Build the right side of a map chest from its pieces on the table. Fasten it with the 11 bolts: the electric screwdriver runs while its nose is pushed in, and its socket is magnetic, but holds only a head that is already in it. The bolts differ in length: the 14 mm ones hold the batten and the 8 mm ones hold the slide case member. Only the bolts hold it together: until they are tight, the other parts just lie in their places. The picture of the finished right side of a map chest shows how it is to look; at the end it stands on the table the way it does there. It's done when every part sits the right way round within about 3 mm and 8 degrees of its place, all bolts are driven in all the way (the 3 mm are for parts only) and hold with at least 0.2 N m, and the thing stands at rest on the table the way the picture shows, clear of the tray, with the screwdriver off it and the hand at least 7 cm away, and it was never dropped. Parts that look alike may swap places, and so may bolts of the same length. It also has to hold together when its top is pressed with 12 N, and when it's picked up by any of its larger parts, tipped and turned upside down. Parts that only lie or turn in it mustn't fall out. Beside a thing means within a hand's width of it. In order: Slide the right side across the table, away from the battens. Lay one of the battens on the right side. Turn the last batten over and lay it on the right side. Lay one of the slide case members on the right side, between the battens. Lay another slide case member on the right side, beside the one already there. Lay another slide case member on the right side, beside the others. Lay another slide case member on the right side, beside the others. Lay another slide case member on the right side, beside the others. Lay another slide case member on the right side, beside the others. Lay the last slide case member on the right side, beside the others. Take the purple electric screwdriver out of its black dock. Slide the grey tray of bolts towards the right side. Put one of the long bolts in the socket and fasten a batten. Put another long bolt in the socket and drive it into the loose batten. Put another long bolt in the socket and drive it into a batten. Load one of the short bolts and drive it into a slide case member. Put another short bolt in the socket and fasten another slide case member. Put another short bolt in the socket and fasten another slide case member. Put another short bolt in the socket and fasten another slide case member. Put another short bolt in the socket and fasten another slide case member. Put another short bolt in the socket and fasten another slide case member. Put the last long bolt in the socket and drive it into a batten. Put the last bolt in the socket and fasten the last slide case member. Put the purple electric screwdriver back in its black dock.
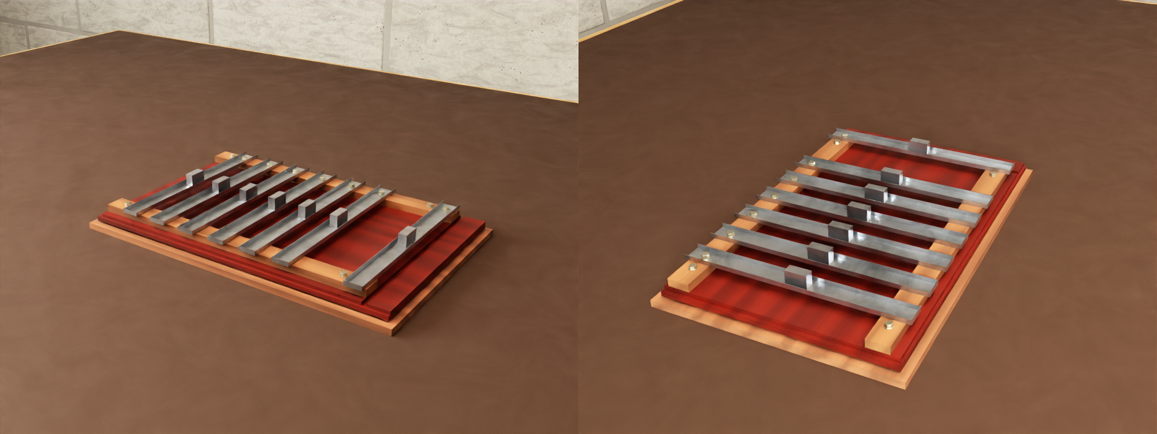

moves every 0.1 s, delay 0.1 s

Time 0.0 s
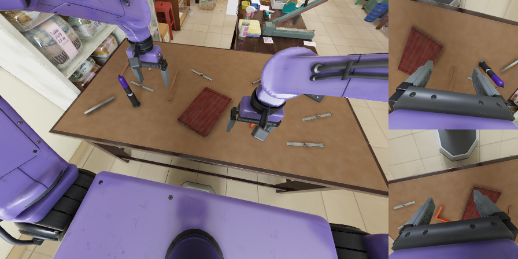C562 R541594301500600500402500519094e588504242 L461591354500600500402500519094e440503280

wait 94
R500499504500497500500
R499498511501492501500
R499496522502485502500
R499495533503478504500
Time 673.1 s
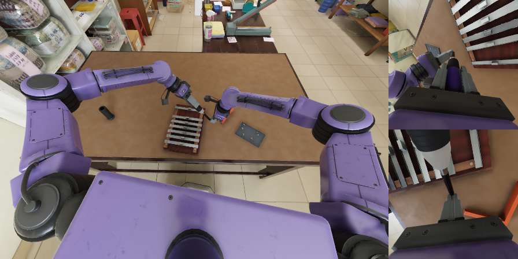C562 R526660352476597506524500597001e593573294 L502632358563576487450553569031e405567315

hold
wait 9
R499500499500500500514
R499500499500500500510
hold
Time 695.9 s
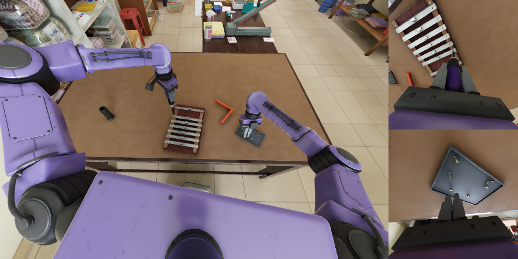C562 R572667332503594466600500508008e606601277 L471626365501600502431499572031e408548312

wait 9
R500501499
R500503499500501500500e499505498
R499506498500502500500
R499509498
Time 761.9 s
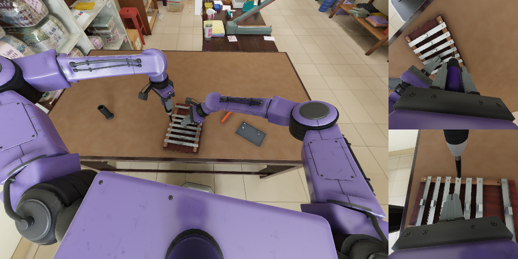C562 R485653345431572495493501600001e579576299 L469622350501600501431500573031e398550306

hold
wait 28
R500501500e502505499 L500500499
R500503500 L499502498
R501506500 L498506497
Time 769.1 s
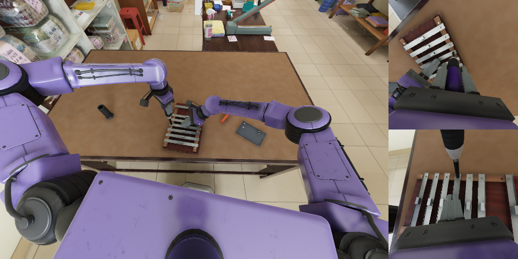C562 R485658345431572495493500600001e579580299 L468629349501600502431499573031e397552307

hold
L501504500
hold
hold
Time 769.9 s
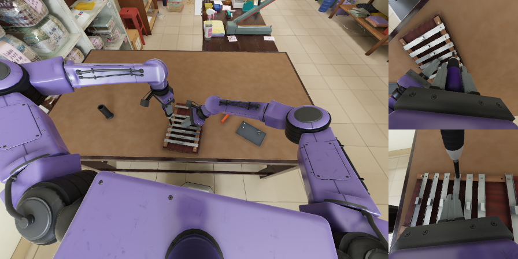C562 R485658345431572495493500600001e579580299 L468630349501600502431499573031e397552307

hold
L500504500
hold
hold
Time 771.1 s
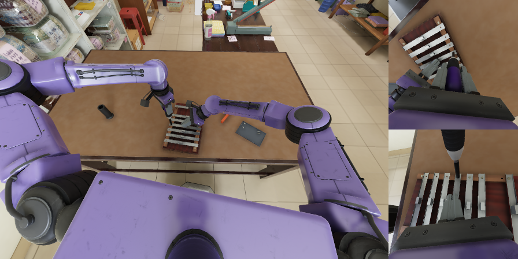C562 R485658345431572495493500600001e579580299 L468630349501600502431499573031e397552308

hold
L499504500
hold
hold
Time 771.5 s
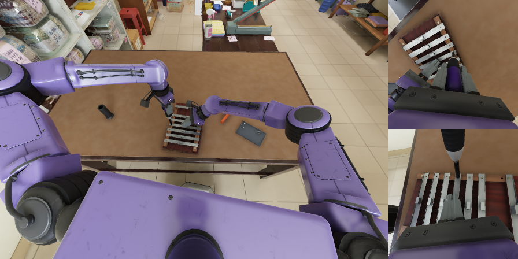C562 R485658345431572495493500600001e579580299 L468630349501600502431499573031e397552308

hold
hold
hold
hold
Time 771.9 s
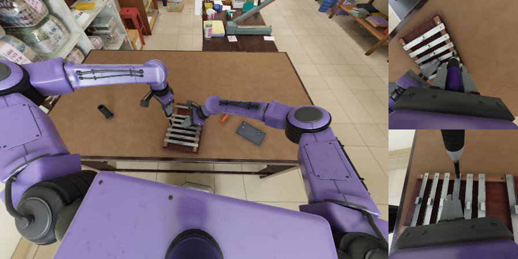C562 R485658345431572495493500600001e579580299 L468630349501600502431500573031e397553307

hold
L499505500
hold
hold
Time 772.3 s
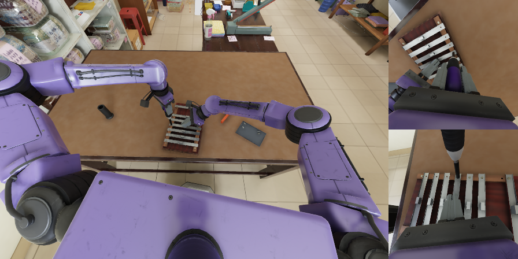C562 R485658345431572495493500600001e579580299 L468630349501600502431500572031e397553307

hold
hold
hold
hold
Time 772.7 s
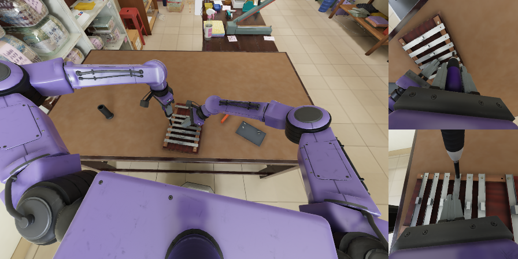C562 R485658345431572495493500600001e579580299 L467630349502600502431500573031e397553307

hold
hold
hold
hold
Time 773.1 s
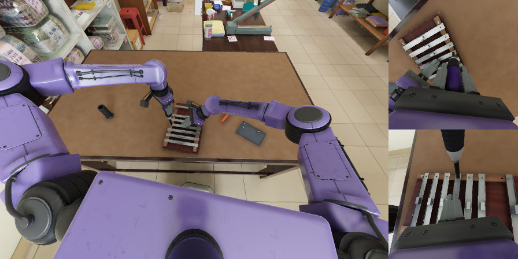C562 R485658345431572495493500600001e579580299 L467630349502600502431500573031e397553307

hold
hold
hold
L500503500
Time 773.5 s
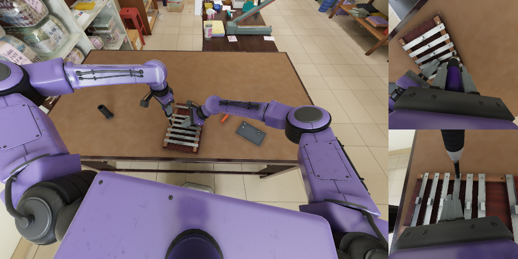C562 R485658345431572495493500600001e579580299 L467630349502600502431500573031e397553307

R500504500 L499501500
R500505500 L499499500
L499498500
L499497500
L499496500
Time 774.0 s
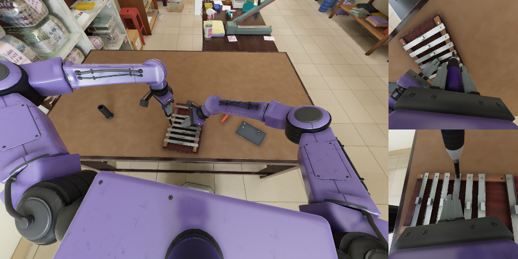C562 R485658345431572495493500600001e579580299 L467630349502600502431500573031e396552307

L500492500
L500488500
L500489500
hold
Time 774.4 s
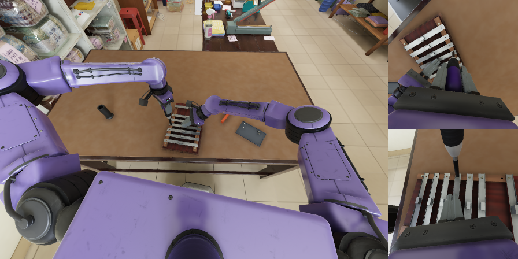C562 R485658345430572495493500600001e579580299 L467628349501600502431500573031e397551307

hold
L500499501
Le499503501
hold
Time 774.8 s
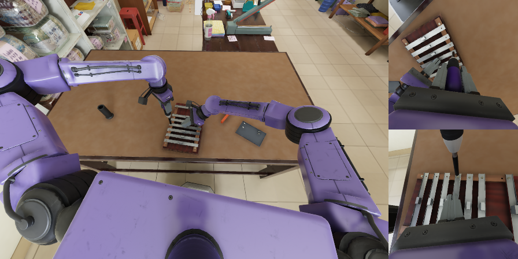C562 R485658345430572495493500600001e579580299 L467626349501600501431500573031e397551306

hold
hold
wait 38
R500503500 L500494501
R500499501 L500487501
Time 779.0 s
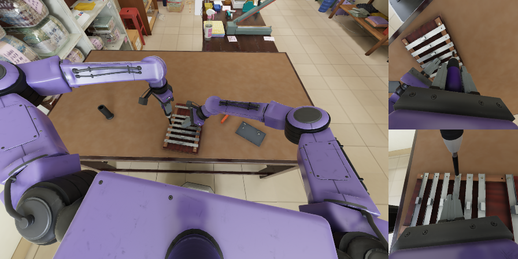C562 R485659345430572495493500600001e579581299 L467627349501600501431500573031e396552307

R501494501501500499500 L500484501
R503487501502499499500 L500488500
R509482500505497498500
R518481500508494496500
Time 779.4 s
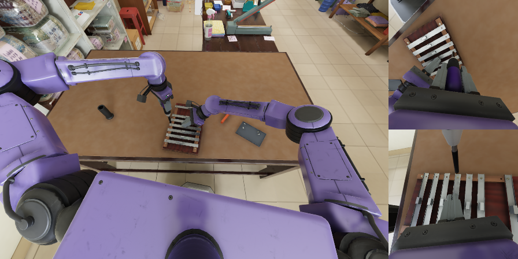C562 R485658344431572495493500600001e579579298 L467623348501600501431500573031e396551305

R531485500513489493500e521478495
R543490501519484490509
R553496501523480487500
R560500501526476485500e530475487
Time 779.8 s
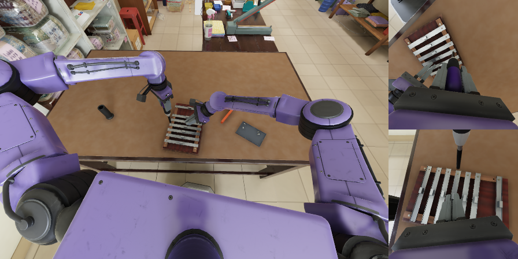C562 R493652345436577498483488598010e585572297 L467623348501600501431500573031e396550305

R565502501526474483500
R569504503525472481500e531481483
R571504504524472480500
R570505505523471479500
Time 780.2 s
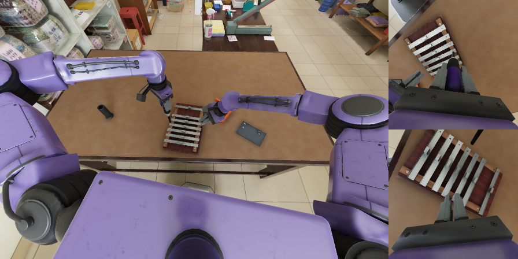C562 R513652345450586507454467582010e595563293 L467622348501600501431500573031e396550305

R570505504521470479500e525485482
R569505502520469478500
R569504502518469477500e524489480
R568504501517469476500
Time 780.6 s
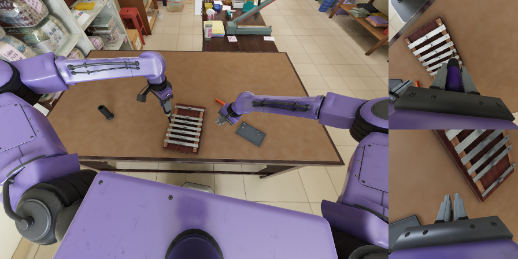C562 R536654347467593516423464553010e604559287 L467623348501600501431500573031e396551305

R567505501515470476500
R566506501514470476500e519494481
R559510501511473478500
R549515501508478481500
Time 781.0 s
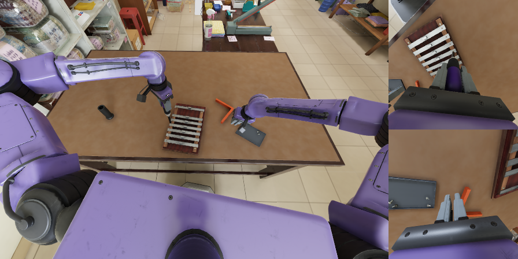C562 R557656347485596525404480517010e610556280 L467623348501600501431500573031e396551305

R535518502506484485500
R522519502504490490500
R511517502
R505514500e499509503
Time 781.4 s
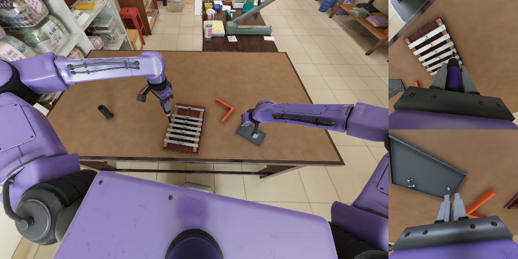C562 R571661348496595531400498495010e613557278 L467623348501600501431500573031e396550305

R501510500
hold
hold
hold
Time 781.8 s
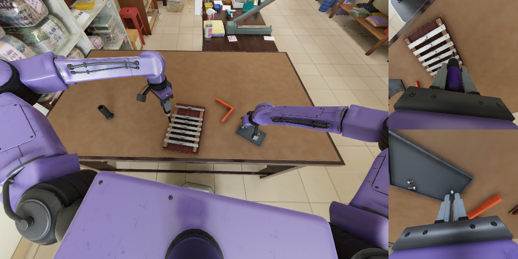C562 R572664348498595531400500494010e612559279 L467623348501600501431500573031e396550305

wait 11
R501502500
R501504500
R501507499
R501507499
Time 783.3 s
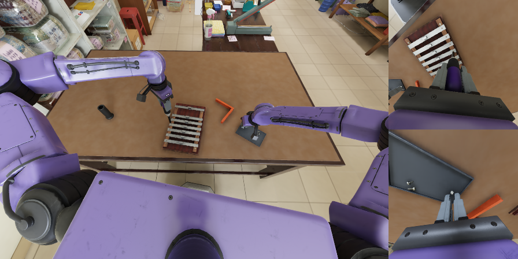C562 R572665348498595531400500494010e612559279 L467623348501600501431500573031e396550305

R501506500
R501505500
hold
hold
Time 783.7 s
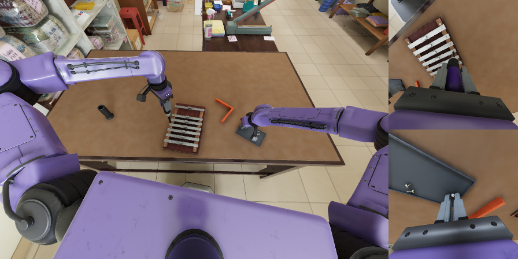C562 R572667348498595531400500494010e612560280 L467623348501600501431500573031e396550305

hold
R500500500500500500490
hold
hold
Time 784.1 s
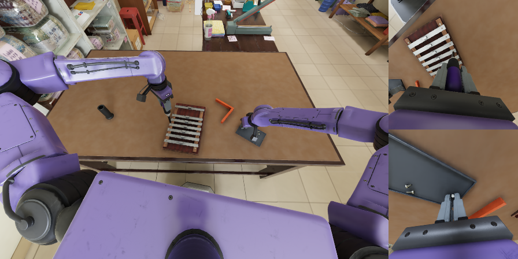C562 R573668348498595531400500494006e612560280 L467623348501600501431500573031e396550305

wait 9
R500499500
R500497500
R500495498
R500493494
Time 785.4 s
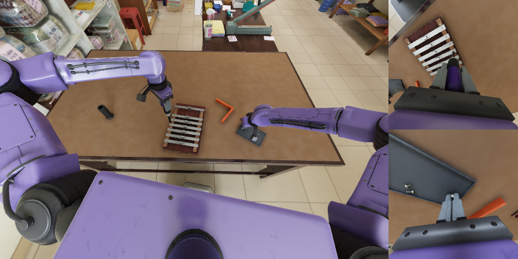C562 R572667348498595531400500494006e612560280 L467623348501600501431500573031e396550305

R501493491
R502494489
R502498488
R503502488
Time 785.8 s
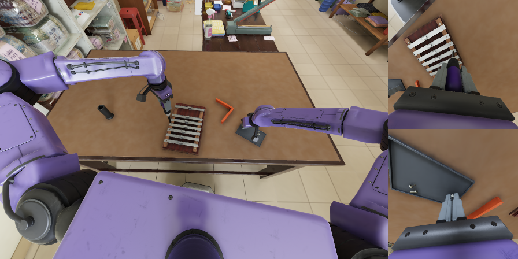C562 R573665346498595531400500494006e613558278 L467623348501600501431500573031e396550305

R502504491
R501505495
R500504498
R499504499
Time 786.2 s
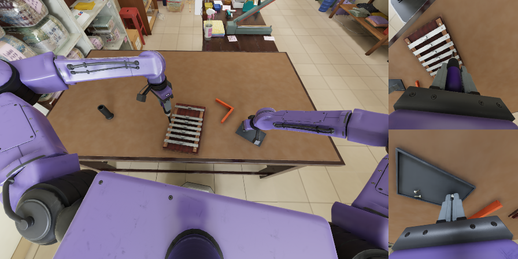C562 R573666343498595531400500494006e614558277 L467623348501600501431500573031e396550305

Re501504500
R499501500500500500514
R500500500500500500507
hold
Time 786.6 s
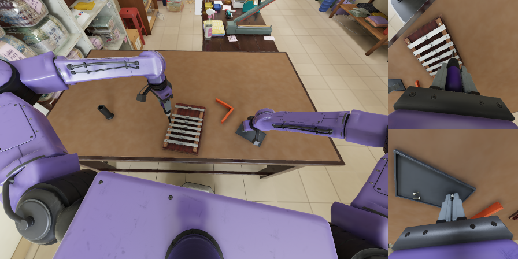C562 R573667343498595531400500494015e615559277 L467623348501600501431500573031e396550305

hold
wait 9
R500499500
R500497500
R500493500499500500500
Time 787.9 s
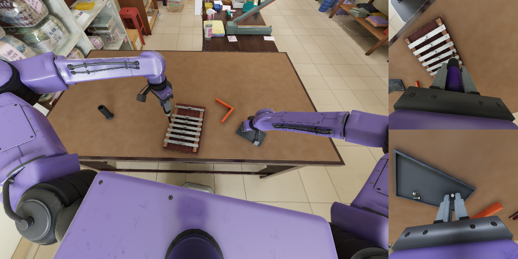C562 R573667343498595531400500494013e615560277 L467623348501600501431500573031e396550305

R500486500497500500500
R500482501495500499500
R500482504493500499500
R499489505492500499503
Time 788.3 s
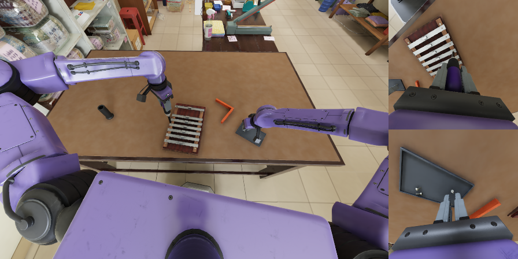C562 R573663343498596528400500494013e614557277 L467623348501600501431500573031e396550305

R499499505
R499507503496500500495
R500511501
R500510500
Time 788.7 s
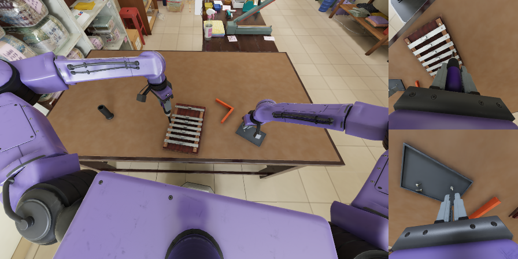C562 R573663344499598522400500494010e612556279 L467623348501600501431500573031e396550305

R501506499499500500500
hold
hold
hold
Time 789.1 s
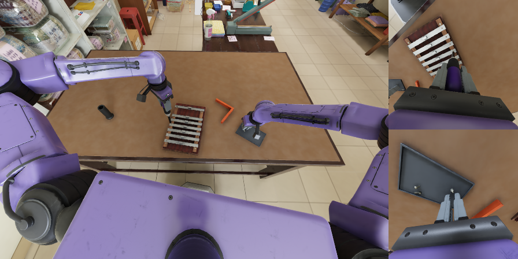C562 R573665344499598521400500494010e611558280 L467623348501600501431500573031e396550305

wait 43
R500501500500499500500
R499504500500497500500
R499507500500495500500
R499508499501495500500
R499508500501496500500
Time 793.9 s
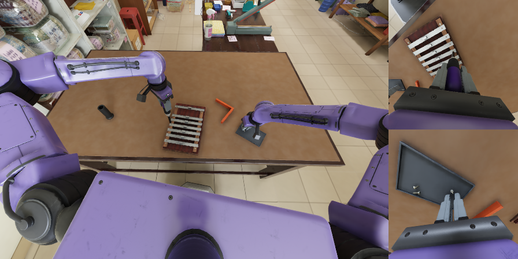C562 R573666344498598520400500490010e611559280 L467623348501600501431500573031e396550305

R500506500
R500504500
R500502500
hold
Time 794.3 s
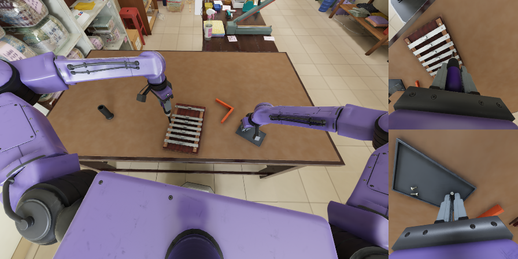C562 R573668345498598521401500488010e611560281 L467623348501600501431500573031e396550305

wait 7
R500501500500500500490
hold
hold
hold
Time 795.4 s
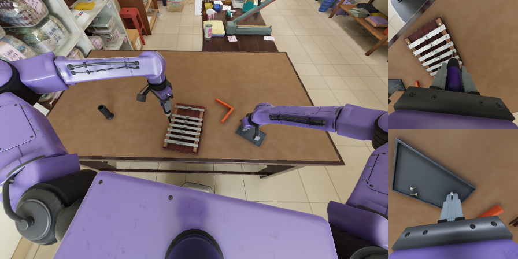C562 R573668345498598521401500488002e611560281 L467623348501600501431500573031e396550305

hold
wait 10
R500499500 L502499501500498499500
R500497500e503501498 L505498502499494497500
R498494500500503501500 L511497504498488494500e501502502
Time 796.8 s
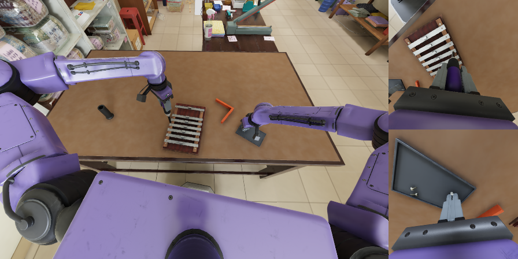C562 R573668345498598521401500488002e611560281 L467623349501600501431500573031e396550305

R495491501499507503500 L518496505496481490500
R489490501498515506500 L525497507494474486500
R483490503497523509500 L531497509491469482500
R476492504496532513500 L534498511488465480500
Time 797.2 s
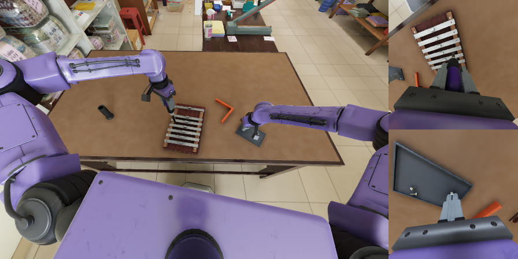C562 R571666345496598521400498494002e611560280 L472623350510599499420509559031e397551306

R470494505494539515500 L535499512486463480500
R465495506492544517500e486500511 L537501513483463480500e507512509
R462496506491546517500 L539503513481463481500
R461497505490547517500 L540506513479466481500
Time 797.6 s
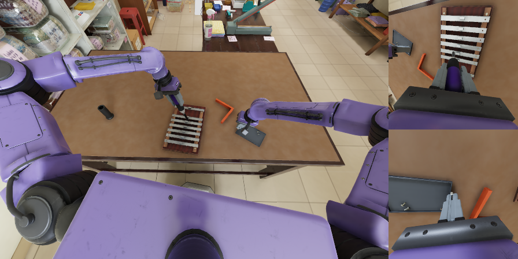C562 R563664346489598518407484534002e608558283 L483623354533594493408534521031e399553308

R462498505489547517500e483501513 L540508512478468483500
R463498505487547516500 L535510509480474485500
R463498505486547516500e484503511 L530512506483479488500
R463497505485546516500 L522512503488486492500
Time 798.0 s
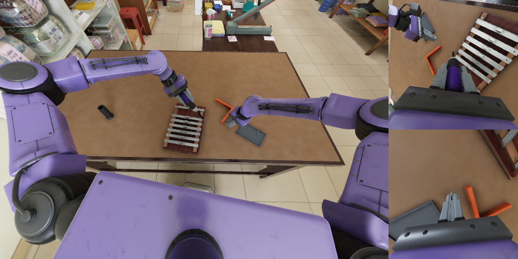C562 R550663348479597514441476577002e602558287 L496625358554583488417551478031e403558313

R462497505484546515500 L514510501
R464496506484543514500e482503511 L507506499
R467497506485538512500 L503503499499499499500
R473498505488531510500
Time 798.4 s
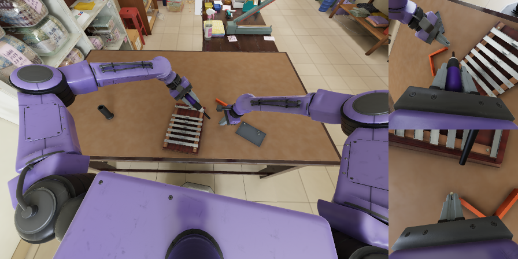C562 R538662350469595510492486599002e596559291 L502629358561578486424553463031e406561315

R480499504491523507500
R488500502494514504500
R494499501
hold
